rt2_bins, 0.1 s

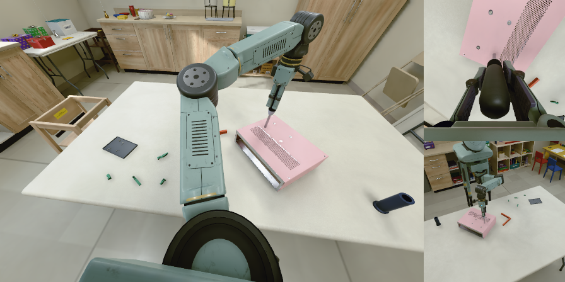R 778 -181 242, 0 1 -100, -87 50 0, 32. Base. Camera 233 11 578, 65 9 -75, 13 -99 0

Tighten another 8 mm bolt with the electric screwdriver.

0 129 128 127 128 128 128 255 128 128 128
